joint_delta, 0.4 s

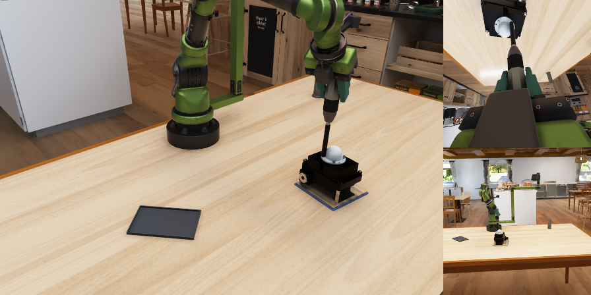R joints 24 28 27 77 -12 102 44, 442 72 259, -11 52 -84, -97 -23 -1, 35. Camera 875 -647 553, -66 58 -48, 66 75 0

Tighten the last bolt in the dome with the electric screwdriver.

R500500500496499505498465
